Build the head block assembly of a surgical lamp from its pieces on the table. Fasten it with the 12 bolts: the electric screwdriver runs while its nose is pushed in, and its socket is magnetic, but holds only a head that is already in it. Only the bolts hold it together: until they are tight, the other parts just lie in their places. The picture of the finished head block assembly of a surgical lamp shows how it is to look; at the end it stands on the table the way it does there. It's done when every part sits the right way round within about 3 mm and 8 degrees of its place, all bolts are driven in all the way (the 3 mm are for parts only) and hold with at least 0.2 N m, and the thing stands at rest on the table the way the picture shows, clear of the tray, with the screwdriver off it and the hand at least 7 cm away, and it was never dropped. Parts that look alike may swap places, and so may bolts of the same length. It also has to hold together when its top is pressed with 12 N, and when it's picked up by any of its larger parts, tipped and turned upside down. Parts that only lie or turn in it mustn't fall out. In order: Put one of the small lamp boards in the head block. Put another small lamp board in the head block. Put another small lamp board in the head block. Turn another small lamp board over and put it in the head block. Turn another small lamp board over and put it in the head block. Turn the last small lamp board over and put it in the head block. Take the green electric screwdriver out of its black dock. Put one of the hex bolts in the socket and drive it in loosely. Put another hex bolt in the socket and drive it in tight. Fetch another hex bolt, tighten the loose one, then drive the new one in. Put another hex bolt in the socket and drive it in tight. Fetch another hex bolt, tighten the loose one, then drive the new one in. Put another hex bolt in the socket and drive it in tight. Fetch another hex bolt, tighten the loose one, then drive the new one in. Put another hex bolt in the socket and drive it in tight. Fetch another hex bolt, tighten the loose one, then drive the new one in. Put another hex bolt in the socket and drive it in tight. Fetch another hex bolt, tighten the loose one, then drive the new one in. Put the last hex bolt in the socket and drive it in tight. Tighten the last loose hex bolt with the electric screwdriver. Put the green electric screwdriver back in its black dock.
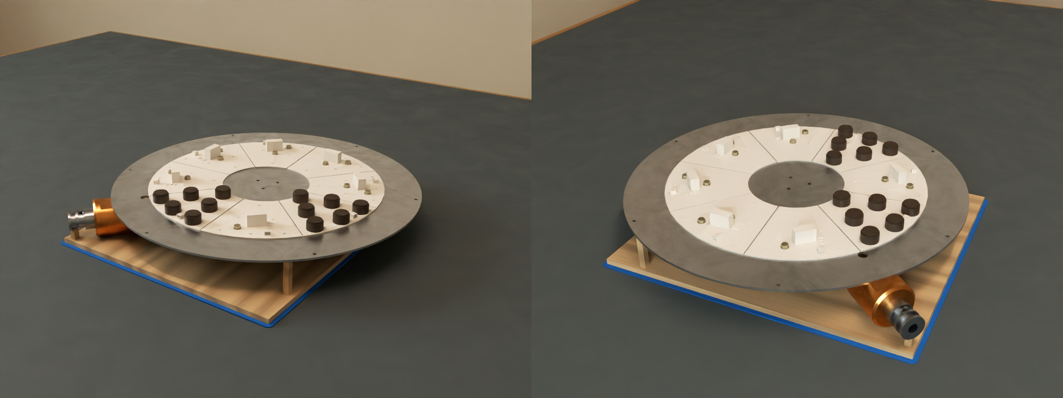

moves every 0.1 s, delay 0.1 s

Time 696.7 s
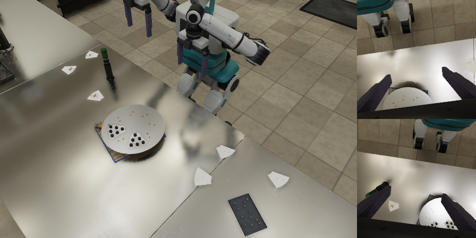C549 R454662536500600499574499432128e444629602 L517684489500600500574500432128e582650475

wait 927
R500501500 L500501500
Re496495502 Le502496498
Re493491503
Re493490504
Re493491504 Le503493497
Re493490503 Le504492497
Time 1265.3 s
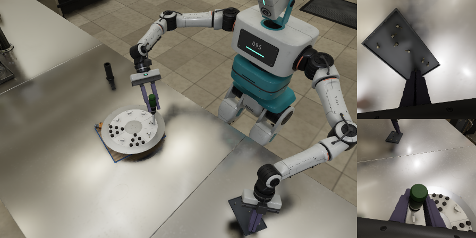C549 R475708446526571434407499463030e488661559 L573749330494594466598499481002e644669383

hold
hold
hold
hold
hold
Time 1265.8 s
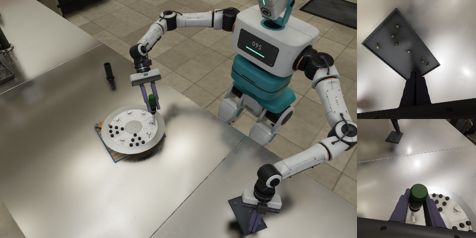C549 R475708446526571434407499463030e488661559 L573749330494594466598499481002e644669383

R500502500 L500496500
R500497500 L500488500
R498490501 L495481504502499501500
R495483502e499490500 L489478511505497502500
R489482504 L482482520508494503500e488491499
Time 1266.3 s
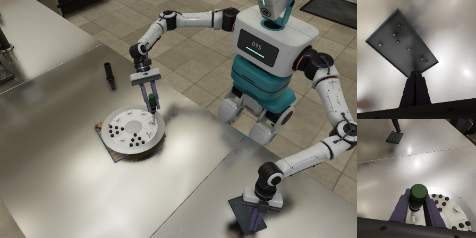C549 R475707446526571435407499462030e488661559 L572745331494594467598500482002e645667383

R485493505e500497497 L475488527511492504500
R487503503 L470493531513491504500
R493510502 L469497534514490504500
R498505500 L468495534514490505500
L468494534514490506500
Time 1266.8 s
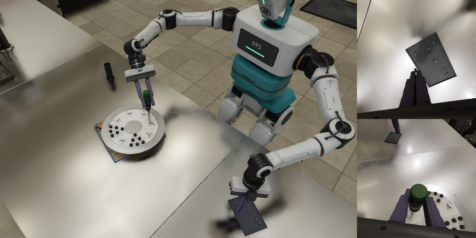C549 R469704448526571435407499462030e488659558 L558738346491599487600509498002e635666383

R500500500 L468495534514490506500
L468496533514490506500
L468495533514490505500
L468495534514490505500
L467495534514490506500
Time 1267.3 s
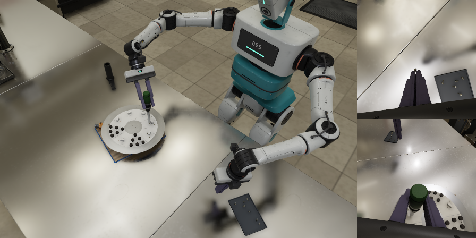C549 R469705448526571435407499462030e488659558 L541735365481598511596516521002e624668385

L467494534514490506500
L467493533514490506500
L466493532514491506500
L467494532514490505500
L467494532514490505500
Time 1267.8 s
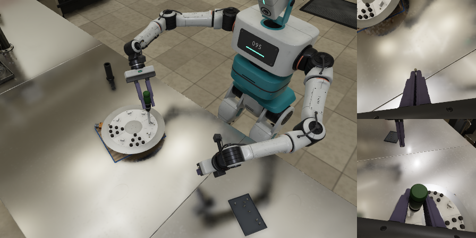C549 R469705448526571435407499462030e488659558 L522732384468589532589517543002e615672389

L467493532514490506500
L466493532514490506500
L466492532514490506500
L466492532514490506500
L468492530513490506500
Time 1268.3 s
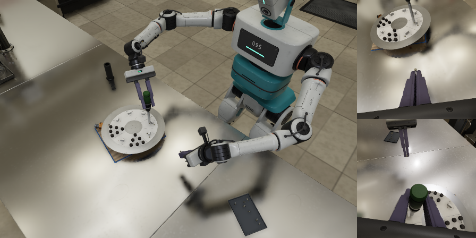C549 R469705448526571435407499462030e488659558 L504728402452574547577510563002e608677394

L470493528512491505500
L476494523510492504500
L483497516508494503500
L490497509
L497499503501499501500
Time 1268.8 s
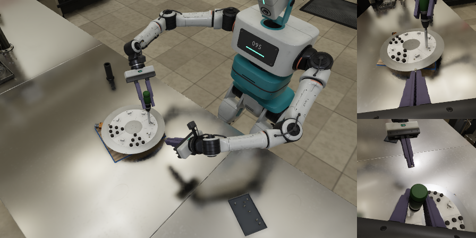C549 R469705448526571435407499462030e488659558 L489724416439559553565500576002e604683399

L500500500
hold
hold
hold
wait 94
R500501500
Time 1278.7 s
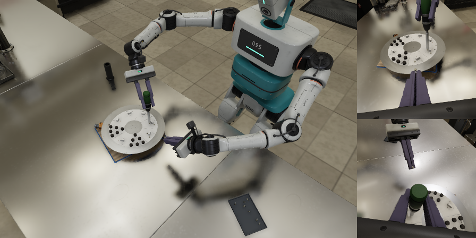C549 R469705448526571435407499462030e488659558 L488724417438558553565500576002e604684399

R500502500
R500502500
R500501500
R501501500
hold
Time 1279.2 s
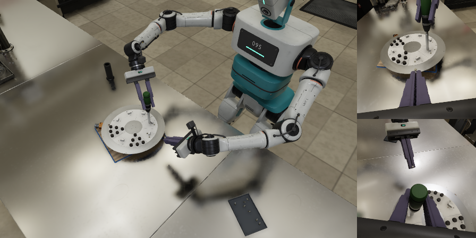C549 R469706448526571435407499463030e488660557 L488724417438558553565500576002e604684399

hold
R500500501
R500501501
R500502500
R500503500
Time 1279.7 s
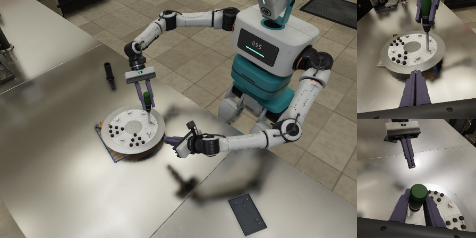C549 R469707448526571434407499462030e488660558 L488724417438558553565500576002e604684399

R500505500
R500506500
R500507500
hold
R500506500
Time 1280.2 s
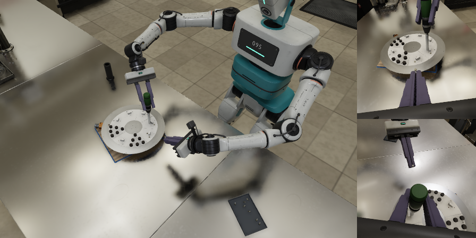C549 R469708448526571434407499463030e488661557 L489724417438558552565500576002e604684399

hold
hold
hold
hold
hold
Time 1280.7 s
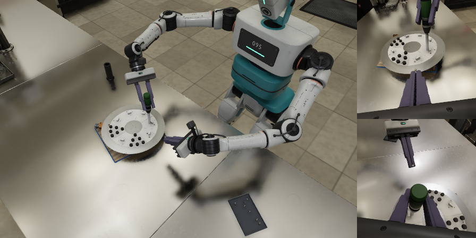C549 R469708448526571434407499463030e488661557 L489724417438558552565500576002e604684399

hold
hold
hold
R500506500
hold
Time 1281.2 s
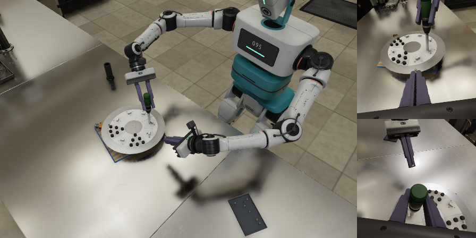C549 R469708448526571434407499463030e488661557 L489724417438558552565500576002e604684399

hold
hold
hold
hold
hold
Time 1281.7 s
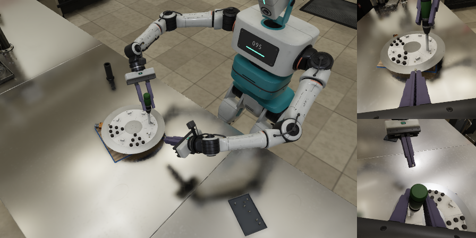C549 R469708448526571435408499462030e488661557 L489724417438558552565500576002e604684399

hold
hold
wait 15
R500501500
R500494500
R500483499500501500500
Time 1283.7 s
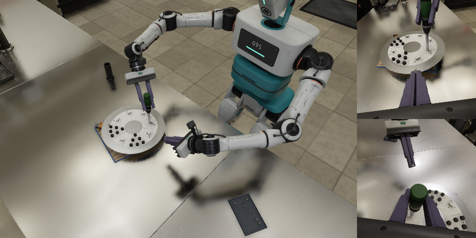C549 R469708448526571434407499463030e488661557 L489724417438558552565500576002e604684399

R501468497500502500500
R504466492500505500500
R507475483500511500500
R510482478500515500500
R511484476499516500500
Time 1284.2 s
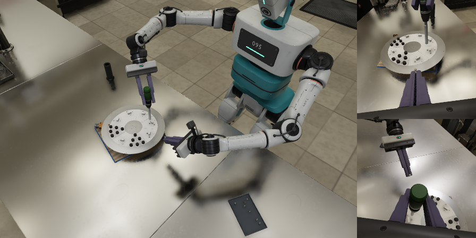C549 R471695443520571433404499472030e488655557 L488724417438558553565500576002e604684399

R512485475499517500500e500481493
R512485475500517500500
R512485476500517500500
R511487476500518499500
R510486476499518499500
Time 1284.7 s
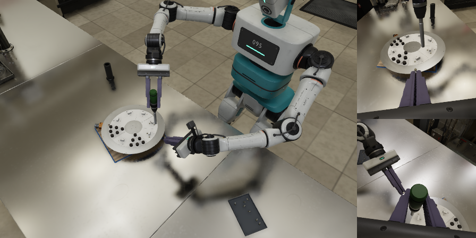C549 R477687430497571430400499503030e488645552 L488724417438558553565500576002e604683400

R511486477500518500500
R511486477500517500500e510478469
R511487477500517500500
R509492481500515500500
R507498486499511500500
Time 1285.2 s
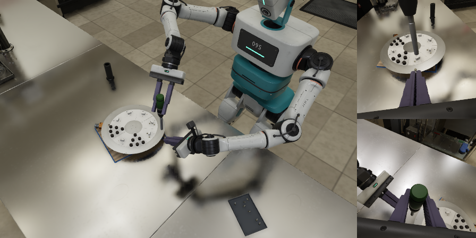C549 R482680416474571435407499536030e492634536 L488725417438559553565500576002e604684399

R504507493499506499500
R501513497
R500512499500500500500
R501505500
hold
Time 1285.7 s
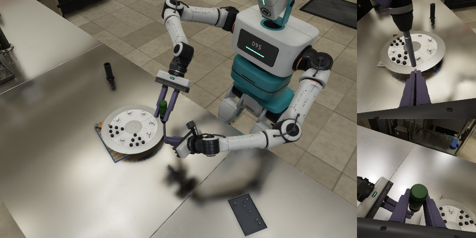C549 R484684412467571437411500546030e494634529 L488724417438558553565500576002e604684399

hold
hold
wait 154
R501501500500499500500
R502503501500495500500
R502504501500492500500
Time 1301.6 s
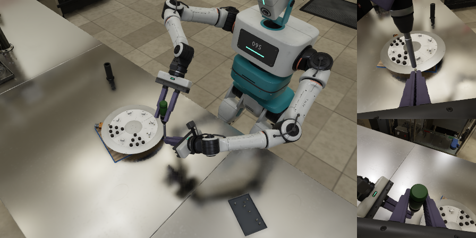C549 R484684412468571437411499545030e494634529 L488724417438558553565500576002e604684399

R502505500500491500500 L500499500
R501504499500492500500
R501503499
hold
hold
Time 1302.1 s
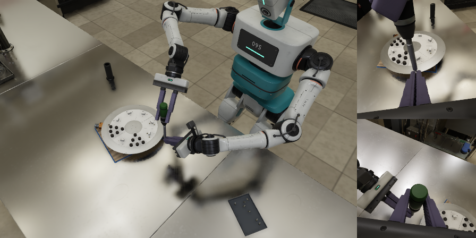C549 R485687412476571433406500533030e492637532 L488724417438558553565500576002e604684399

R500500501
hold
R500501501
hold
R499501501500503500500
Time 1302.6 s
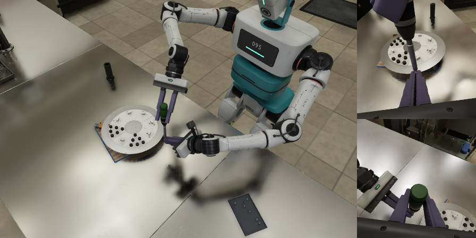C549 R485687412476571433406500533030e492637532 L488724417438559552565500576002e604684399

R498501501500508500500
R498500501500512500500
R498500501500513500500
R498499501500514500500e507491488
R498499502500514500500 Le500497499
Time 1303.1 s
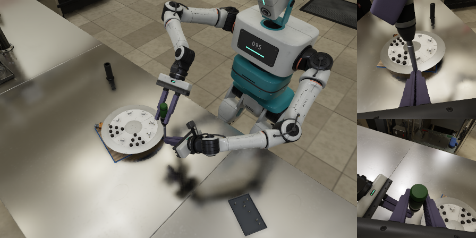C549 R484687412465571439413500550030e494636529 L488724417438559552565500576001e604684399

R498499502500513500500
R498499502500513500500
R498500502500511500500
hold
hold
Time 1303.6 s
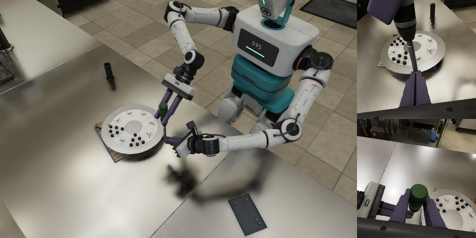C549 R483687413451570448427500568030e497632522 L488724417438558553565500576002e604683399

R500499501500500500500
hold
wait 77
L500501500500500500514
L500501500500500500509
hold
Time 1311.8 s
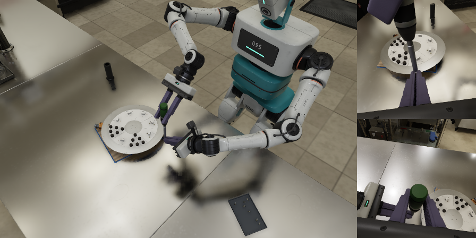C549 R483687414451570448427500569030e497632522 L488724417438558553565500576002e604683399

hold
hold
hold
L500499500
R500495501 L505497497
R498490504 L510495492501499499500
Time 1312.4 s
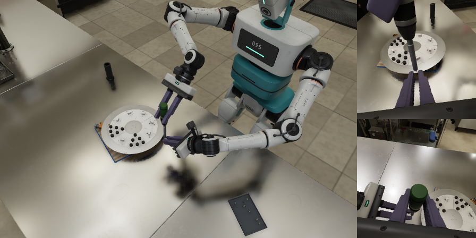C549 R483687414451570448427500568030e497632521 L488724417438558553565500576011e604683399

R491493515 L514497487502495496500
R482501527 L516500485503491493500
R475506536 L517502484503488491500
R473509540501499500500 L518504483504487490500
R473510541e490506544 L519504483504486489500
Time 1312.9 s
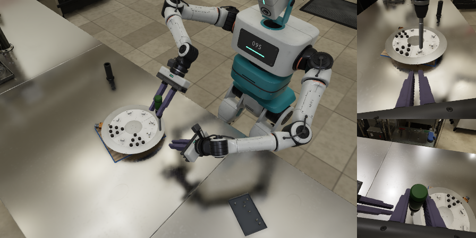C549 R476686424451570448427500568030e493633533 L496724410438563547554491584011e612681394

R472510541 L519505483504486489500
R473510542 L518504483504486489500
R473511542500499500500 L518505483504485489500
R474511540e502509542 L519505484504486489500
R476512537 L519505484505486489500
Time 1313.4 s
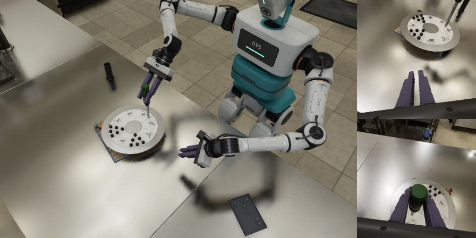C549 R461692448452570448426500567030e490638559 L506727400440572535526476594011e621677389

R482514528501500500500 L520505483505486489500
R489518517 L519504484504486489500
R495519508 L519505483504486489500
R499517503 L520505484504485489500
R500510500 L520505484504485489500
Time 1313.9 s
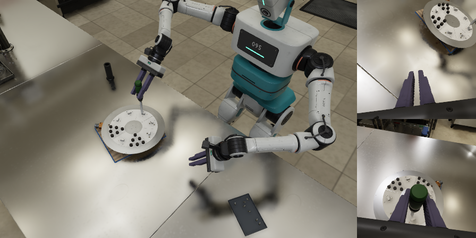C549 R452701461452571448426499567030e491644571 L517729391448582526493466594011e626674386

R501503500 L520505484504486489500
L520505484504486488500
L520504485504486489500
L520504485504486489500
R500499500 L521505485504486489500
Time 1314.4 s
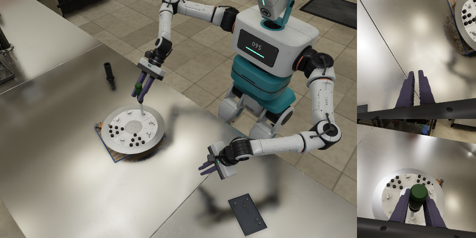C549 R453704461452571448426499567030e491645571 L528732382460590520460464584011e628670385

L520504485504486489500
L520504485504486489500
L520504485504486489500e496492500
L520504485504486489500
L520503485504485489500
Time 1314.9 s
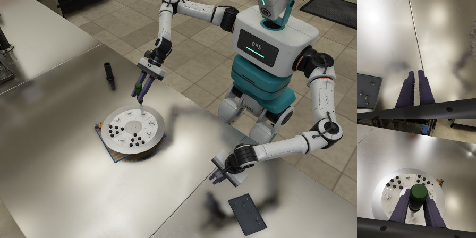C549 R452704461452571448426499567030e491645571 L539734373475595518432469567011e627667384

L521504486504485488500
L521504486504486489500
L520504486504486489500
L520503485504486489500
L520503486504486489500
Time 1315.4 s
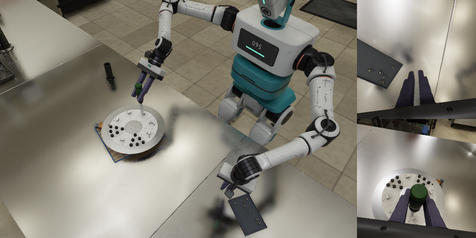C549 R453704461452571448426499567030e491644571 L550736365490597521411482542011e623665385

L519504487504486489500
L518506488503488490500
L514510491502491493500
L509514494501494495500
L504517497500497497500
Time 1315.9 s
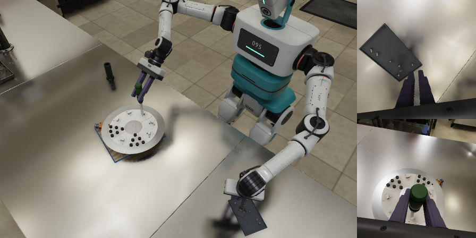C549 R452704461452571448426499567030e491644571 L560740358502596527402497519011e616665388

L500518500500499499500
L500512500
hold
hold
hold
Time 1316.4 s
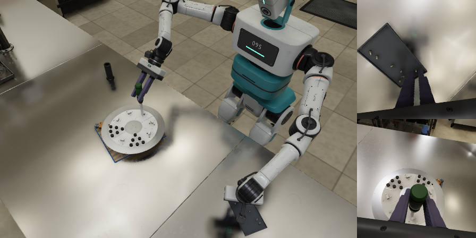C549 R452704461452571448426499567030e491644571 L561747357504596528401499516011e612669390

hold
L500500500
hold
hold
hold
hold
L500500500
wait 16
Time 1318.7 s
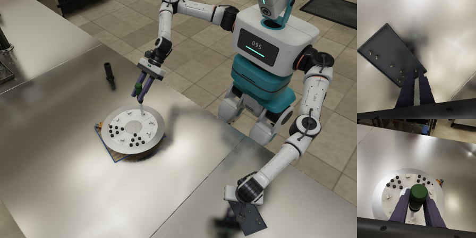C549 R452704461452571448426499567030e491644571 L561747358504596527401499516011e612669390

hold
hold
hold
hold
hold
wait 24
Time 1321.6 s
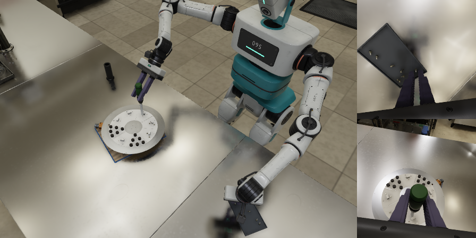C549 R452704461452571448426499567030e491644571 L561747357504596527401499516011e612669390

hold
hold
hold
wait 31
R500500500 L500502500500503500500
R500502501 L501505500500506500500
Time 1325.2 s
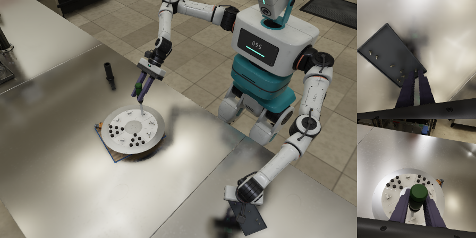C549 R452704461452571448426499567030e491644571 L561747357504596527401499516011e612669390

L501507500500506500500
R501502500 L501507499
R501501500
hold
R500500501 L500501500
R500501500
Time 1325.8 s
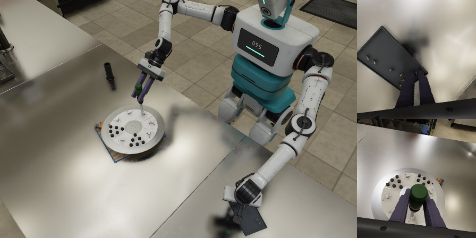C549 R453705461452571448426499567030e491645571 L561749357506596527403499523011e609670391

hold
hold
R501500499
R501502500
R500502500
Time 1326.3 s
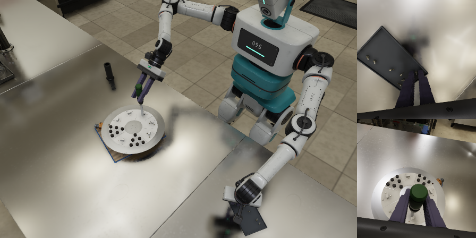C549 R453706461452571448426499567030e491645571 L561749357506596527403499523011e609670391

R500502500
hold
R500501500
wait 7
L500501500500500500489
R500503500
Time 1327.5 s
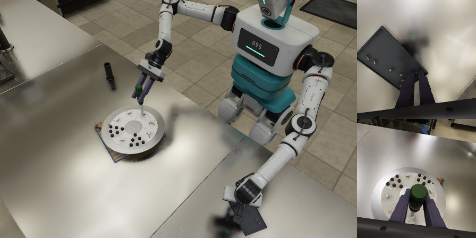C549 R453707461452570448426499567030e491645571 L561749357506596527403499523011e609670391

R500504500
R500505500 L499501500
R500506500
hold
R499506500
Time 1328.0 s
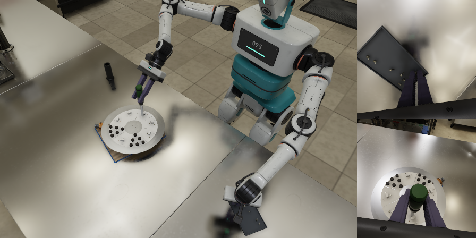C549 R453707461452570448426499567030e491646571 L562749357506596527403499523006e609670391

hold
hold
hold
hold
hold
